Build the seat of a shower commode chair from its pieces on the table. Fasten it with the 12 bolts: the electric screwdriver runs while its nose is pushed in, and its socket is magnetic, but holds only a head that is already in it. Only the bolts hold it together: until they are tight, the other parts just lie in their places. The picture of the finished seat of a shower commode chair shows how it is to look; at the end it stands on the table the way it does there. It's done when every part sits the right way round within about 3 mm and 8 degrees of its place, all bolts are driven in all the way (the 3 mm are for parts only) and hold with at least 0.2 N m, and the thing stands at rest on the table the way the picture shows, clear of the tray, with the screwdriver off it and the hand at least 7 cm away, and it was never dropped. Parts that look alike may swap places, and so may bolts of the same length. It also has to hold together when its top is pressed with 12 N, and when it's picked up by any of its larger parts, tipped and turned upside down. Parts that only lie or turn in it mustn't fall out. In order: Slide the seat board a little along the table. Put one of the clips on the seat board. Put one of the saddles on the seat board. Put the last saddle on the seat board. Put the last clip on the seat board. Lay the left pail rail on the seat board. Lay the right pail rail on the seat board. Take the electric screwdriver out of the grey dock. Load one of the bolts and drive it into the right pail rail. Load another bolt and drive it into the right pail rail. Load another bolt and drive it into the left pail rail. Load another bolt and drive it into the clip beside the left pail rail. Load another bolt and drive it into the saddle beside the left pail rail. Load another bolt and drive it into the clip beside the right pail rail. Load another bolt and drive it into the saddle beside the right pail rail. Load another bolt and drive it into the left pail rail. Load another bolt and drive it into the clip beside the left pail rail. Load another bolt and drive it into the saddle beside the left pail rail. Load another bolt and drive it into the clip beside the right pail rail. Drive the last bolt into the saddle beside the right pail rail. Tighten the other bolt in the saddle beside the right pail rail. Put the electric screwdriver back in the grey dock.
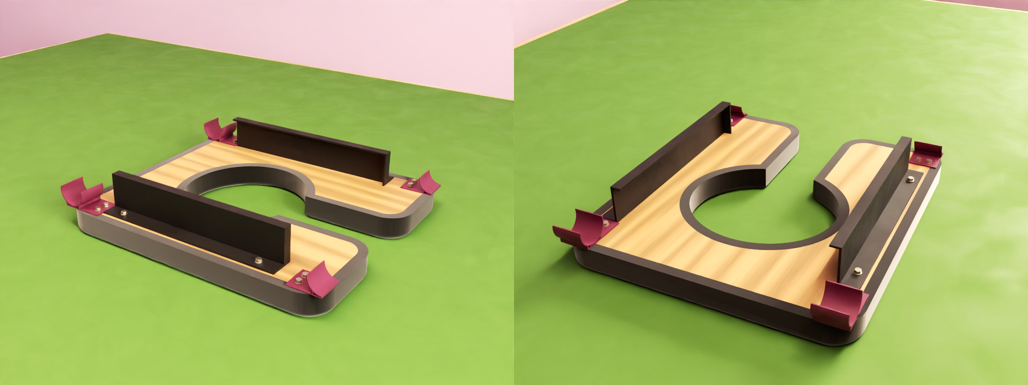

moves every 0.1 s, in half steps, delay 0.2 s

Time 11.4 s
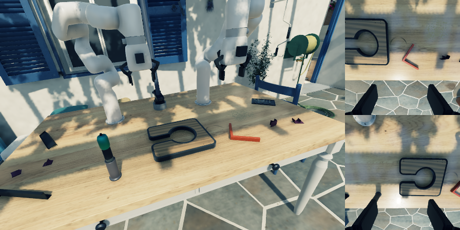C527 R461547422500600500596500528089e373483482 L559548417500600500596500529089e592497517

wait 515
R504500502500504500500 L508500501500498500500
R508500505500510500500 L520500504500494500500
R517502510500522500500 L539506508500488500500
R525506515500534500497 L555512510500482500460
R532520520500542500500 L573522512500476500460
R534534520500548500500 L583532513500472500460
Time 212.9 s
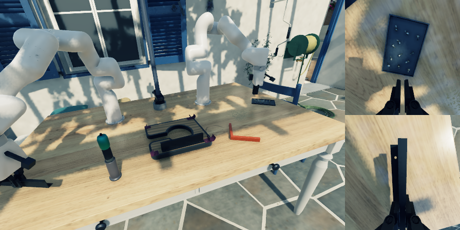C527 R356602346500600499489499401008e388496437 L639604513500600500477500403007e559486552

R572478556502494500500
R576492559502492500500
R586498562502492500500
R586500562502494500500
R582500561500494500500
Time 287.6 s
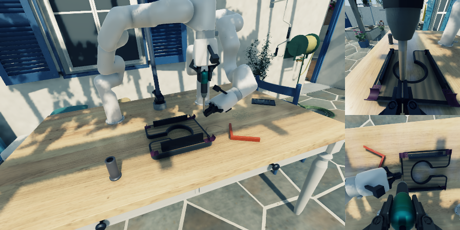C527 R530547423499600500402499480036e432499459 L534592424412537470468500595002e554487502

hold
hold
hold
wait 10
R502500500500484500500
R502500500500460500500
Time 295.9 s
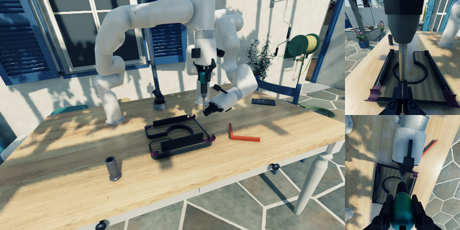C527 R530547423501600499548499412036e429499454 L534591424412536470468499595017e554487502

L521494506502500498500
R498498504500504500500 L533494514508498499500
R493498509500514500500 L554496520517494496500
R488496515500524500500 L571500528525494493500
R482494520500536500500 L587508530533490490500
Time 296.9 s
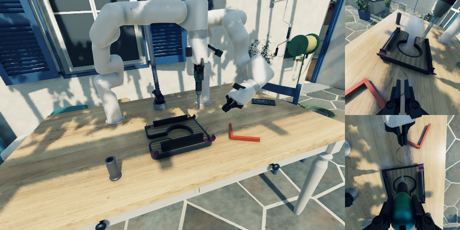C527 R523547432500600499500499400036e421491461 L566593435423559477451467581007e559486506

R469512543502560500500 L597510535536480484500e505506489
R469514545502562500500 L598508543536478484500
R470512539500562500500 L590506544532480483500
R469514541500560500500 L593504551530478483500
R469516541500560500500 L586504556530478483500
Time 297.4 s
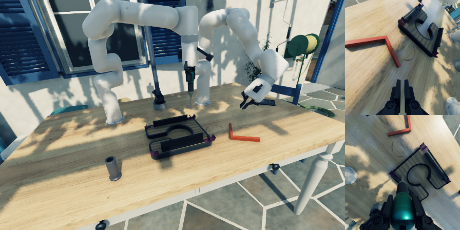C527 R515551443500600500446500416036e412486470 L593596445436576486432453556007e561487503

R469520541500560500500 L584502560530478481500
R472524537500558500500 L581502565530476481500
R476526532500552500500 L577500571528476481500
R481534522502542502500 L574502577526476481500e499498508
R487540513500530502500 L570500578525474479500
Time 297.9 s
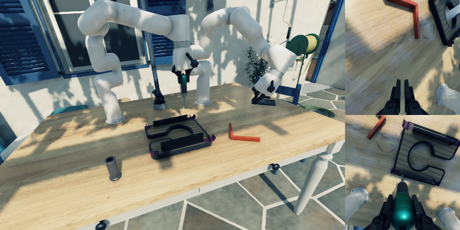C527 R507558454500600500409500460036e404483478 L617597464453588497414455522007e563487504

R492546501500518500500 L565502584527470477500
R498544496 L561500583527470475500
R501536492 L555504587525470475500
R501526494 L553510584523468472500
R502514496500500500500 L553524580521468474500e498502496
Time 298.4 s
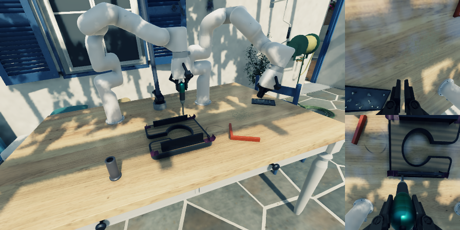C527 R506569454499600500405499470036e405483477 L633597485471595507405471491007e563485509

R500508498 L553536568519472474500
R500502498 L546550555517476478500
L543558545512480481500
L531554532508486485500
L519546524505490491500
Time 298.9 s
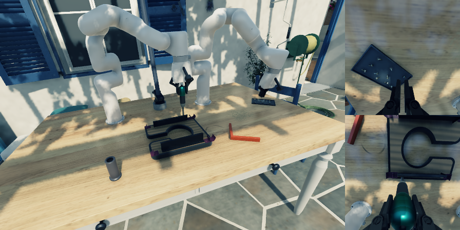C527 R506571453499600500405499470036e406483477 L648609503489598518408496462007e566489501

L507534513503496494500
L500520502
hold
L498504500
L500500500
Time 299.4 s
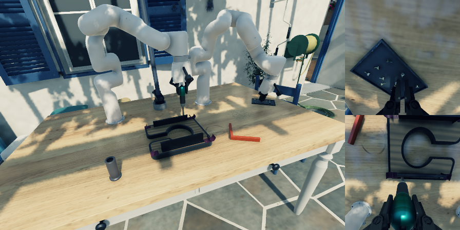C527 R506571453499600500405499470036e406483476 L649615506491598519409500459007e569492495

hold
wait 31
R500500500 L500502500
R502504500 L500508502
R502506500 L500510502
R500506502 L500510502
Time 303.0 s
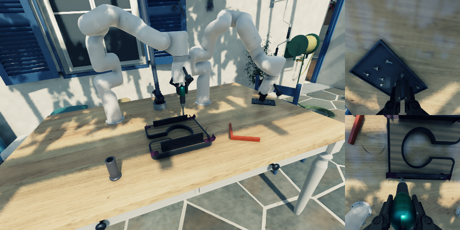C527 R506572453499600500405499470036e406483476 L649615506492598519409500459007e570493495

R500502502 L500506502
L500506502
R500500500 L500504500
R500502500 L500504500
R500504500
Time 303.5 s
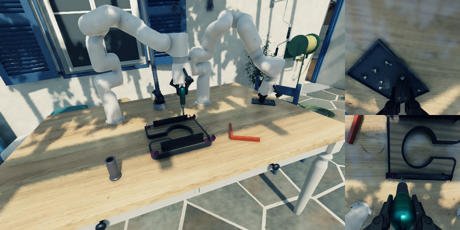C527 R506573453499600500405499470036e406483476 L649618506492598519409500459007e571493494

L500502502
R500500500 L500502500
R502500500
hold
R500500500
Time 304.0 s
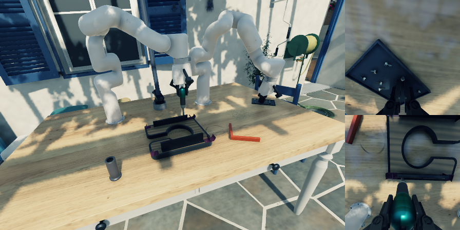C527 R506574453499600500405499470036e406483476 L649618506492598519409500459007e571494494

hold
hold
hold
hold
hold
hold
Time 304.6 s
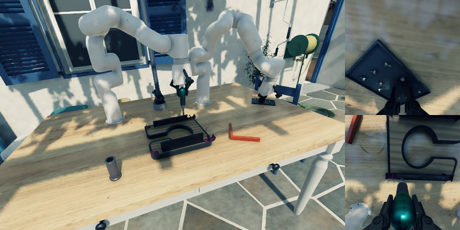C527 R506574453499600500405499470036e406483476 L649618506492598519409500459007e571494494

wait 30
R500500500
hold
R500504500
R500506500 L500498500
R498510500
R498512502 L498498502
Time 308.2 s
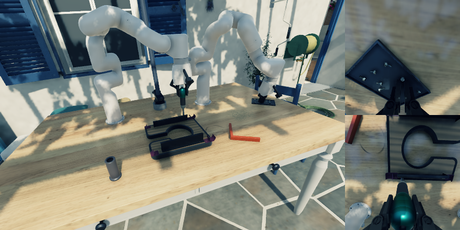C527 R506574453499600500405499470036e407484476 L649618506492598519409500459007e571494494

R496512502 L498500502
L500502500
R496512500
L500502500
L500502500
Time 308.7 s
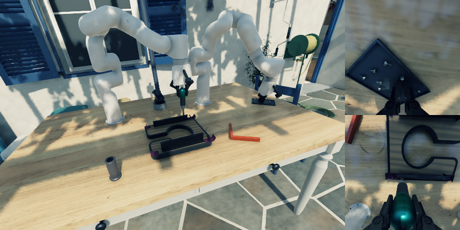C527 R506575453499600500405499470036e406483476 L649618506492598519409500459007e571494494

R498512502 L500502500500500500493
hold
hold
hold
hold
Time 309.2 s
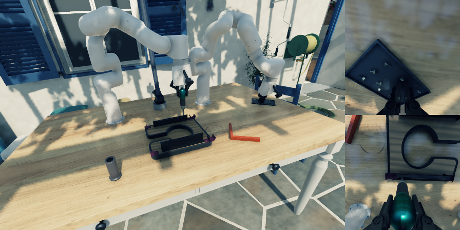C527 R506575453499600500405499470036e407483476 L649618506492598519409500459002e571494494

hold
hold
hold
R496512500
hold
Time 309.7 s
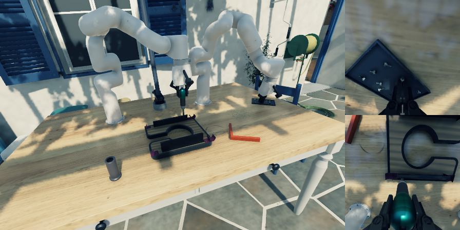C527 R506575453499600500405499470036e407483476 L649618506492598519409500459002e571494494

R498512502
R498512502
hold
hold
hold
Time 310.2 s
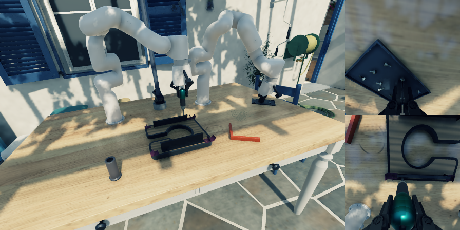C527 R506576453499600500405499470036e407484476 L649618506492598519409500459002e571494494

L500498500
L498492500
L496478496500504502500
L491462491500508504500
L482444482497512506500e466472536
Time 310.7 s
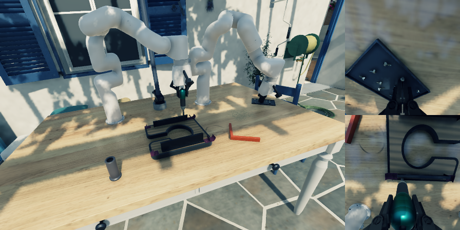C527 R506576453499600500405499470036e407484476 L649617506492598519409500460002e570492496

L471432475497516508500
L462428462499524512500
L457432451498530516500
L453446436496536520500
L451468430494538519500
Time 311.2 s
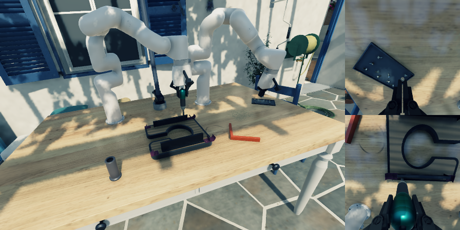C527 R506576454499600500405499469036e407483476 L641601499488598518403493476005e561484513

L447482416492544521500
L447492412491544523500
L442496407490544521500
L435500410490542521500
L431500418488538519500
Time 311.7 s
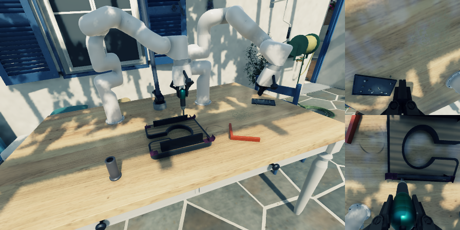C527 R506576454499600500405499470036e407483476 L628594478478596518404475514000e559484511

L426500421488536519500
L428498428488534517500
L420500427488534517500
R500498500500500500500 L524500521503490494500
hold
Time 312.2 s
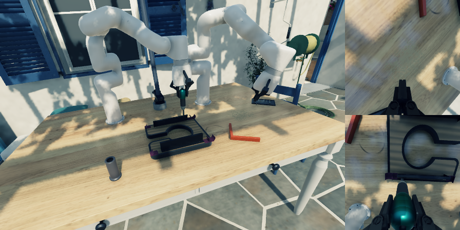C527 R506576454500600500405500470036e407483476 L609594457468593518420464549000e556485506

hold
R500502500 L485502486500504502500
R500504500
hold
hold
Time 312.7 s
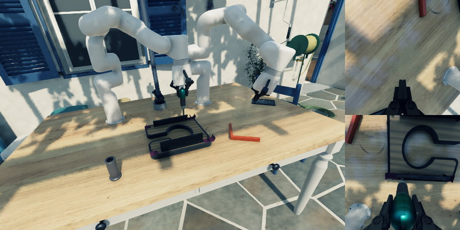C527 R506575453499600500405499470036e407484476 L614594462470594517416465541000e558485508

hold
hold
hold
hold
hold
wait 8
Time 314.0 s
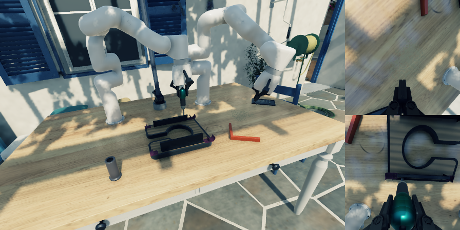C527 R506575454499600500405499470036e407484476 L614594462470594517416465541000e558485508

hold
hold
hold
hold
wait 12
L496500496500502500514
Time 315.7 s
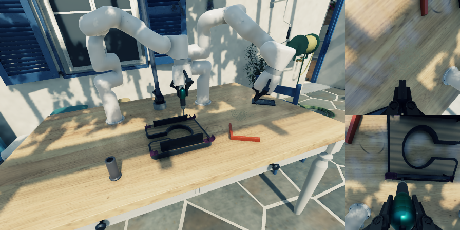C527 R506575454499600500405499470036e407484476 L614594462470594517416465541000e558485508

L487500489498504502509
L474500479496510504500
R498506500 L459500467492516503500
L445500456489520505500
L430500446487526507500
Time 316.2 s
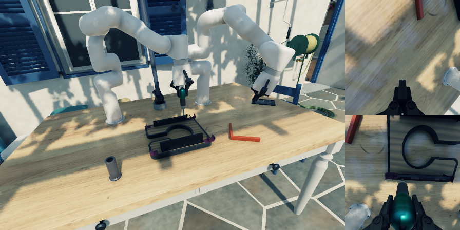C527 R506575453499600500405499470036e407483476 L609594457470594516419466548000e557485509

R498506500 L420502443485528508500
L415500446483528508500
R498508500 L413500454483528508500
L410498458483528506500
R498508502 L405500463483528506500
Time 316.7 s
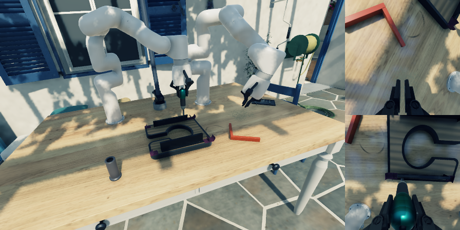C527 R506575453500600500405500470036e407483476 L588594443467594511437469571008e555484512

R496508502 L405500467483526506500
R496510500 L405500471483528506500
R496510500 L400500475483530506500
L406502479483528506500
R496510502 L400502477481528506500
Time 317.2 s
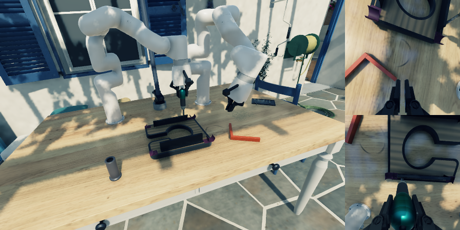C527 R506576454500600500405500470036e406483476 L559594434463593506463479590008e553482517

L406504479481528504500
L402506475479530504500
L414514474481526504500
L426524474485522504500
R496510500 L440534477488518503500
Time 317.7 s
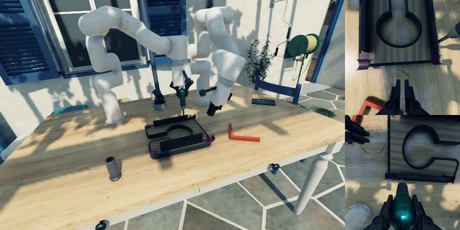C527 R506576454500600500405500470036e406483476 L536596428461592501486493599008e550482516

L460544483490512503500
L479550490494508501500
L494550495e474512463
L498542498
L504532500
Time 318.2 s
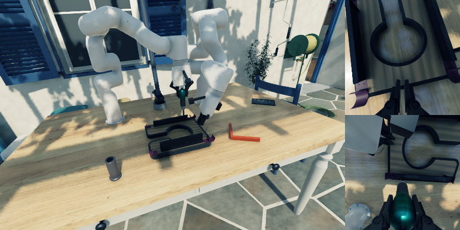C527 R506576454500600500405500470036e406483476 L526607424460591500498500600008e543485506

L502522500
L502512500
hold
L500504500
L502500500500500500497
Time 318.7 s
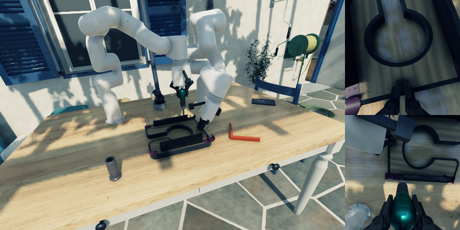C527 R506576454500600500405500470036e406483476 L526612424459591499497500600009e541486503

hold
L500504500
L498504500500500500508
hold
L498504502500500500500
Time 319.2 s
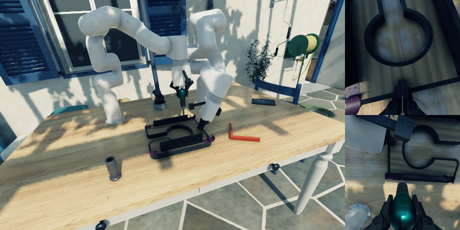C527 R506576454500600500405500470036e406483476 L526612424460591499497500600004e541487502

hold
hold
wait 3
R498506500
R498502500502496502500
R498500500
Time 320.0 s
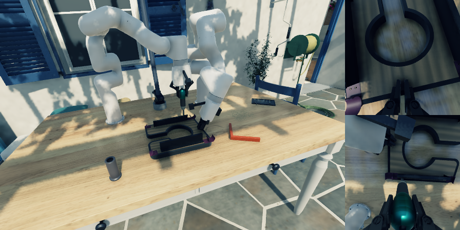C527 R506576453500600500405500470036e406483476 L526612424460591498497500600007e541487503

R498496502500496500500
R498492502500494500500
R500488500
R502484498
R502486500
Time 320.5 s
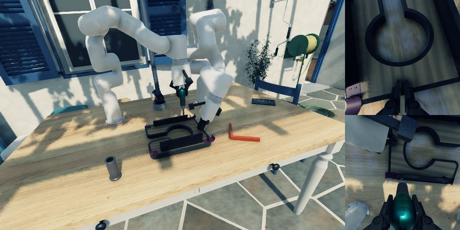C527 R506575453501600500406501466036e406483477 L526612424460591499497500600007e541486503

R500494500
hold
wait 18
R500496500
R500490502 L500496504
R500480502 L500486504
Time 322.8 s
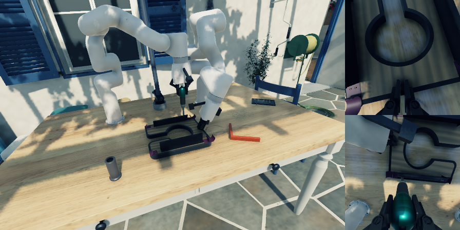C527 R506573453500600500406500466036e406483476 L526612424460591499497500600007e541486503

R500464504 L500466500
R499448506 L500448498
R499440508 L508440505500498500500
R497444510 L519442514502494498500
R497456508 L538454524504490496500
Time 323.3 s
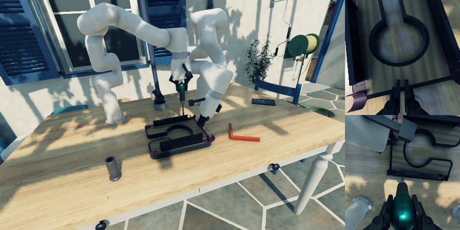C527 R506564455500600500406500466036e403483479 L526604424460591498497500600007e545484510

R500466504 L553468532506486497500
R498486502 L575486532509482495500
L585494528511480493500
L596498521511478493500
L601498513509476493500
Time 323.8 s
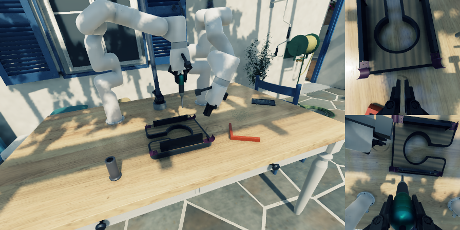C527 R505556456500600500406500466036e402482480 L541595432463593498485496599007e553482522

L601498511509476491500
L601498513509476491500
L600500519509478493500
L597502529507480493500
L598502539507480493500
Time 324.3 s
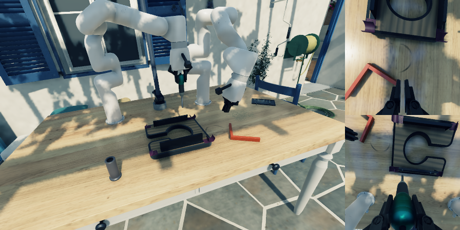C527 R505556456500600500406500466036e402482480 L567594436470595498463490592007e555482523

L590500540505482494500
L592500544505482494500
L591502546505484494500
L591502550507482493500
L584502556507482493500
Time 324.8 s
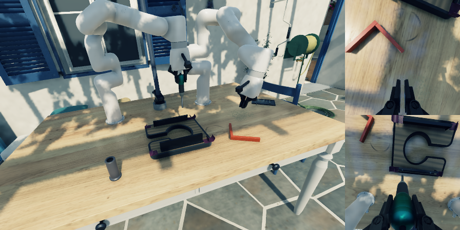C527 R505556456500600500406500466036e402482480 L593595447476597498446488584007e557482524

L582500561505482492500
L579498569503482494500
L570498572503482494500
L566500576505482494500
L564500579505482492500e507500525
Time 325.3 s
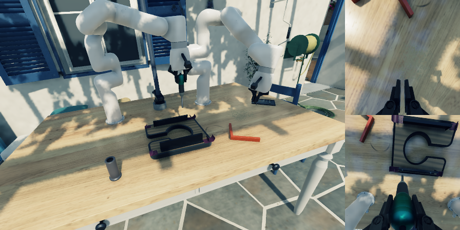C527 R505556456500600500406500466036e402482480 L615595463481598499432488573007e558482527

L563500581503480492500
L559502583503480494500
L555500587505480494500
L550498590505478492500
L544498591503476490500
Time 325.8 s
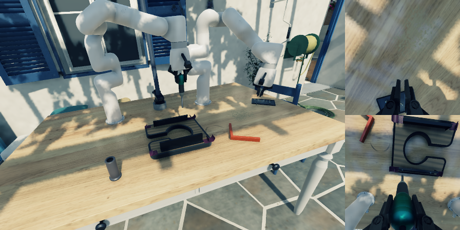C527 R505556456500600500406500466036e402482480 L634595488487599499419490557007e559482532

L540502593503474490500
L540506593503474492500
L545516583501476492500
L550526574501478492500
L550532560503480494500
